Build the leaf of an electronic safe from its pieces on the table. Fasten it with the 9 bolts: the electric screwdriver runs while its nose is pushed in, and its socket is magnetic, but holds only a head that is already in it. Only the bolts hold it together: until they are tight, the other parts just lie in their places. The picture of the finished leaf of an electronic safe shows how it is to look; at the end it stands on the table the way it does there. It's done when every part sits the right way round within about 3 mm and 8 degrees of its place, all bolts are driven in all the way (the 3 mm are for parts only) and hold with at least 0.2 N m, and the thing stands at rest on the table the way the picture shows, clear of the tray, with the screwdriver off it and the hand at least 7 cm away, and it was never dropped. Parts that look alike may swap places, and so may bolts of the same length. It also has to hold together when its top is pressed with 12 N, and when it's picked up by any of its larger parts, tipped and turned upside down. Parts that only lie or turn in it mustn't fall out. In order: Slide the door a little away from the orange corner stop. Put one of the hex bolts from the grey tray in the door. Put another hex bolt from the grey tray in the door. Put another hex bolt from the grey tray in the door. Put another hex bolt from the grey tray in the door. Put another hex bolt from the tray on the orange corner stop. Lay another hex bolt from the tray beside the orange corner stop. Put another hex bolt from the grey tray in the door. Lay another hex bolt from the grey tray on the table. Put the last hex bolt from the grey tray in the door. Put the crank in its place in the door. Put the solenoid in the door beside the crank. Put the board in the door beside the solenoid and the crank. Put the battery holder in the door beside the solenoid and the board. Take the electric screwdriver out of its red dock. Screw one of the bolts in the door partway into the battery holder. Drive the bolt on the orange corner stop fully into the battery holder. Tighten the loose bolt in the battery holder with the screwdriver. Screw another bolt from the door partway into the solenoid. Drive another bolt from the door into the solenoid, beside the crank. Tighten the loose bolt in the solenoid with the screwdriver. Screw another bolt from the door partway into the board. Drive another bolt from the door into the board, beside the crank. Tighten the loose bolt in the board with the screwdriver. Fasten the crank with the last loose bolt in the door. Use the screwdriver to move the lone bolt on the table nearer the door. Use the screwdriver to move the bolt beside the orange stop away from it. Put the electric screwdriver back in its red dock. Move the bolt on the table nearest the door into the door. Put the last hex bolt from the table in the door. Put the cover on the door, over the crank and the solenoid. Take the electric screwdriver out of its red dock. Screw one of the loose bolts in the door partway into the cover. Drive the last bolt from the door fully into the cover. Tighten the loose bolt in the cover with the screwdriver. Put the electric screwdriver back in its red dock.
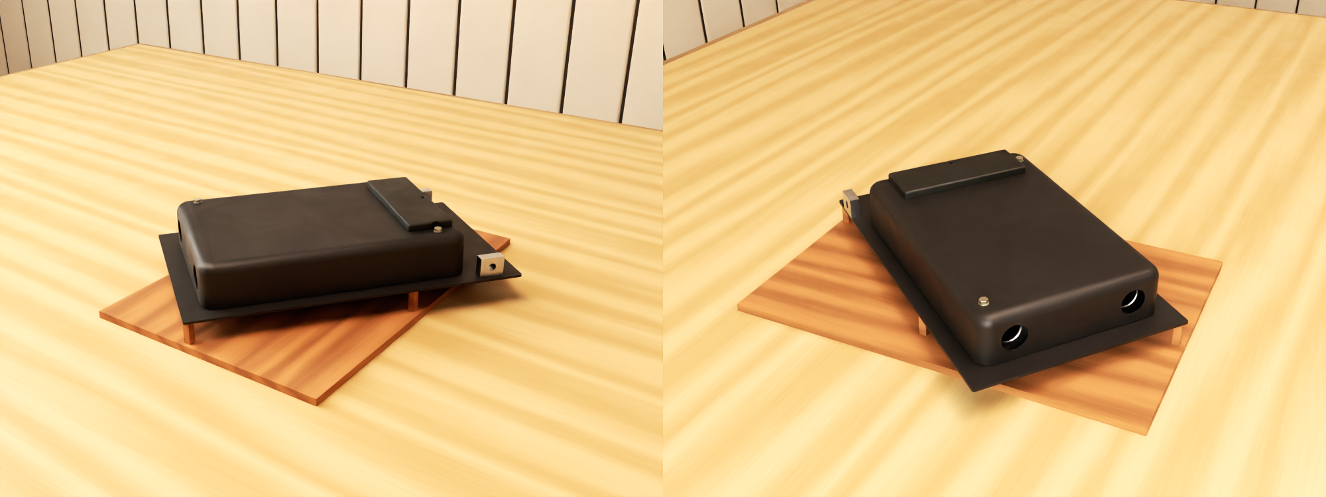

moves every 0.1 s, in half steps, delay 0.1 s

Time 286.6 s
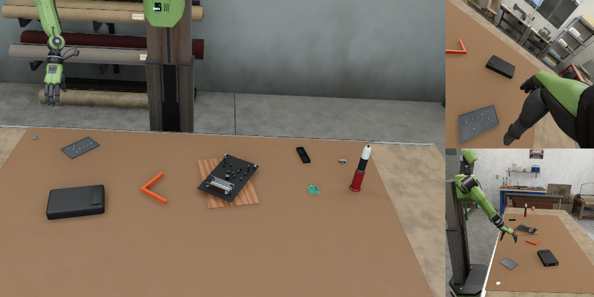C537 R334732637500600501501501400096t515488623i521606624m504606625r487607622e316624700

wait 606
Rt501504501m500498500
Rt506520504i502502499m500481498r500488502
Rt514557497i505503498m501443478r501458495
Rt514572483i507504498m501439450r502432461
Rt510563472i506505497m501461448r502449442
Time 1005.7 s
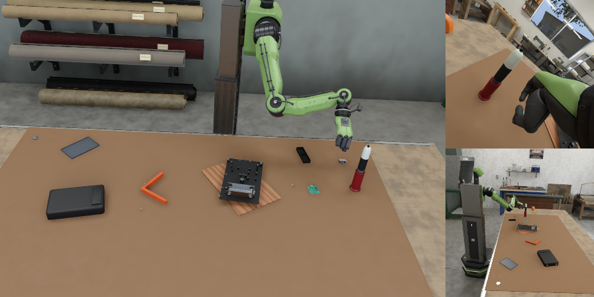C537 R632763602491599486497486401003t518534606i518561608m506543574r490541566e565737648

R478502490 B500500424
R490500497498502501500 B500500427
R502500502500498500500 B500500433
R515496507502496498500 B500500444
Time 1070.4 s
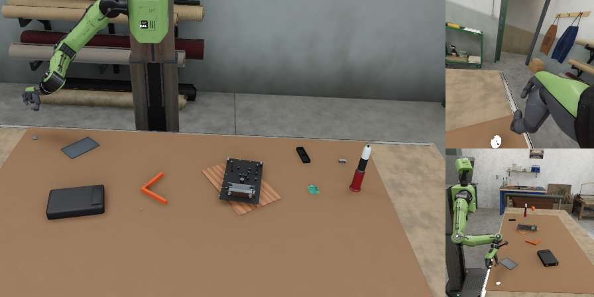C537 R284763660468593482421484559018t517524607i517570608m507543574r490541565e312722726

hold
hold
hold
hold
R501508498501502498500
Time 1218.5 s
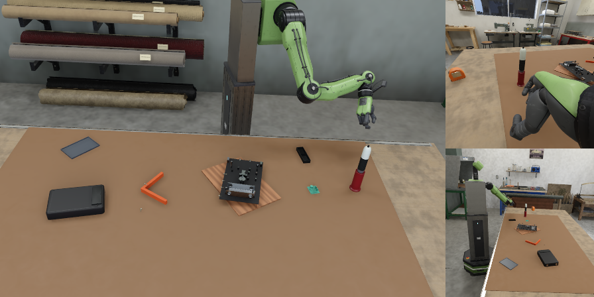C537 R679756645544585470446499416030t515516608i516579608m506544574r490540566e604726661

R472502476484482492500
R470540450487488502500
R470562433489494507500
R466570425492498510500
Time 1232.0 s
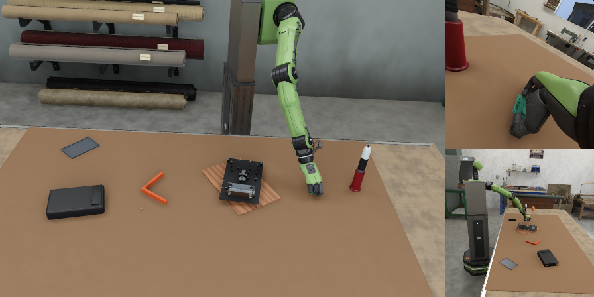C537 R612801581518598505524500403026t516519606i516575608m506544574r490540566e571698641

R500504500m500500498r500500498
Rt500504499m500500497r500500497
Rm500500497
Ri500496499m500500497r500501498
Rr500501498
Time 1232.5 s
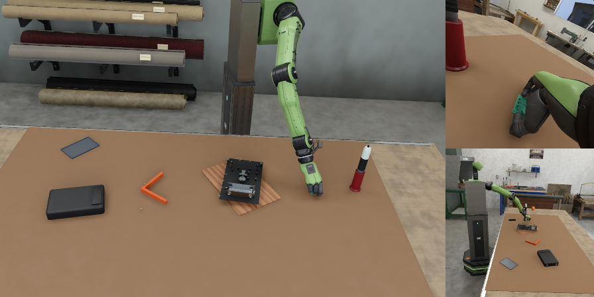C537 R612801581518598505525500403025t517519606i517574607m506544571r490540563e571698641

hold
Rm500500499
R500498500r500500499
R500486500m500500499e499486502
R500468500m500500499e499470504
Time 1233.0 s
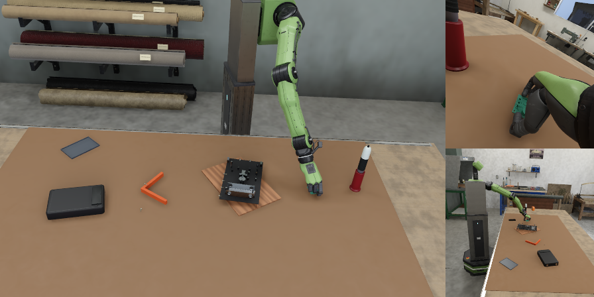C537 R612801581518598505525501403024t517520606i516573607m506544569r490541561e571698641

R500452500t500504499i500496499m500500499r500500499e499458504
R499452502m500500497r500501498e499456502
R499462502r500501497e499464502
R500480500t500502500i500497500m500501498
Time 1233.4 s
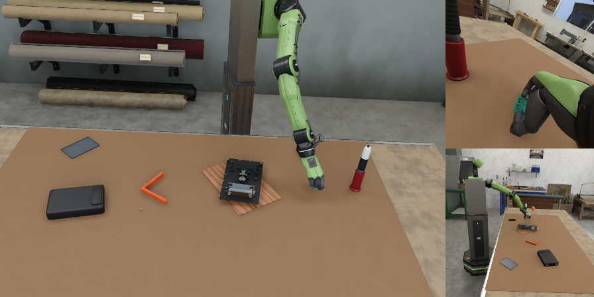C537 R612792581518598505525500403022t516521606i517572607m506544566r490542559e571690641

R500494500i500498500r499500500
Rt500501500m500500502r500499502
Rm500499503r500499503
Ri500499500m500499504r500499503
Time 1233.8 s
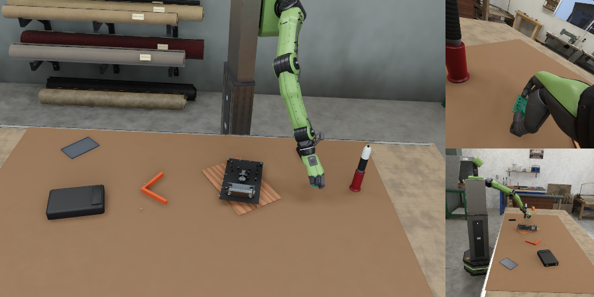C537 R612791581518598505525500403023t516521607i517572607m506544566r490541559e571687641

Rr500500503
Rt500500499m500500503r500500502
Rr500500502
Rm500500502
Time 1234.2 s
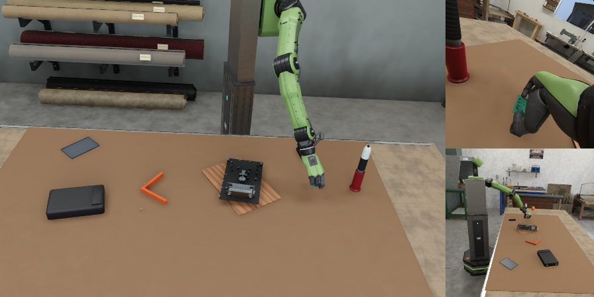C537 R612790581518598505525500403023t516520606i517573608m506543571r490541563e571687641

hold
Rr500500501
Rm500500501
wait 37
R502498501500498500500
R509494503502486501500
R521488507505472504500
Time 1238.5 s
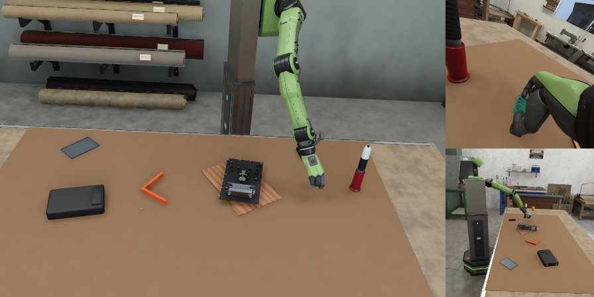C537 R612790581518598505526501403023t517520606i517573608m506543573r490541564e571687641

R526484511506464506500
R528484511506462506500
R528482511505460504500
R523478512505460504500
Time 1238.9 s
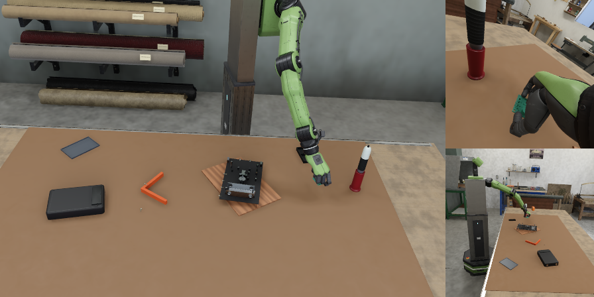C537 R616788583512598512546505411023t517520606i517573608m506543573r490541564e573685640

R521476513503460503500
R521476511503460503500
R521474513504460501500
R519472513504460501500
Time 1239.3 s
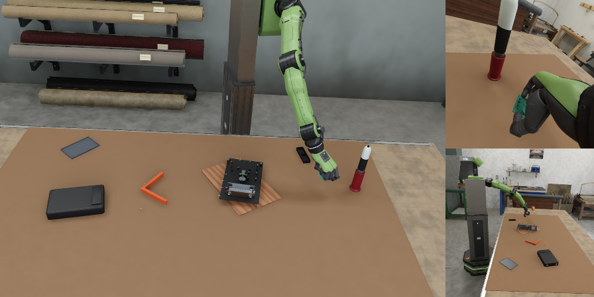C537 R621783586506598517569509428023t517520606i517573608m506543573r490541564e576683639

R518472515503460499500
R516470516503460499500
R514468515503460499500
R512466515501460498500
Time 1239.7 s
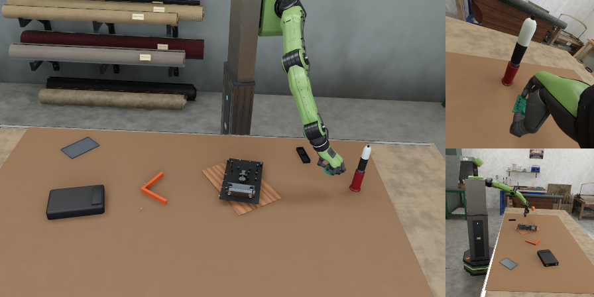C537 R625777589499598520589510455023t517520606i517573608m506543573r490541564e580680638

R510466514501462496500
R511466516501462496500
R509464518501460496500
R508464520500460494500
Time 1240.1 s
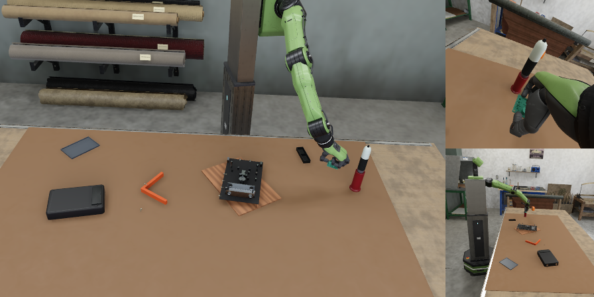C537 R626771592496598520597509478023t517520606i517573608m506543573r490541564e582679637

R509464518501462492500
R508462520501462492500
R506458519501460492500
R505458516503462492500
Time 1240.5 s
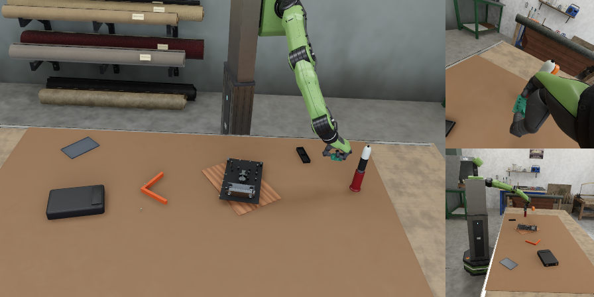C537 R628763595495598519600504506023t517520606i517573608m506543573r490541564e585677637

R503470511502474494500
hold
R501496504500498500500
hold
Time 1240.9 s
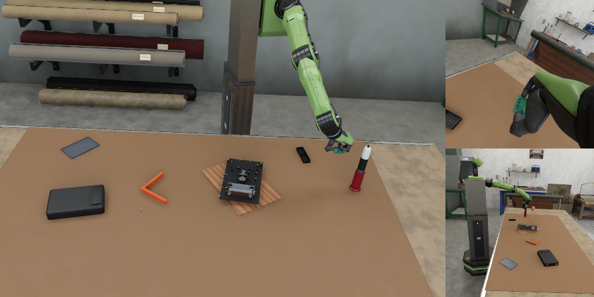C537 R629757597496598519597500525023t517520606i517573608m506543573r490541564e587675637

hold
hold
hold
R495500496 B500500493
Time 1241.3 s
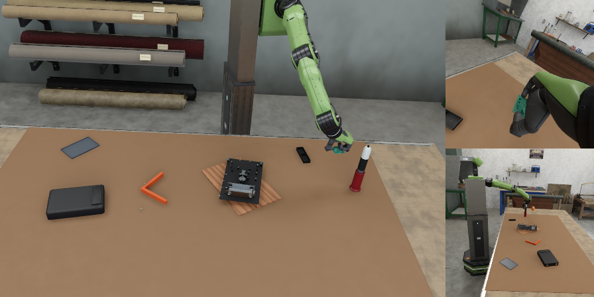C537 R629757598495598519597500525023t517520606i517573608m506543573r490541564e587675637

R479500489500504500500 B500500478
R450500479500508500500 B500500463
R436500476500510500500 B500500460
R456500486 B500500470
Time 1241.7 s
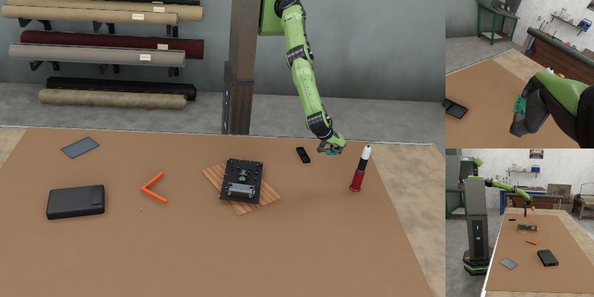C537 R616757592496598519599500517023t517520606i517573608m506543573r490541564e579676636

R507498504500500500500
R554498516500492500500
R565498520500490500500
R546500514500492500500
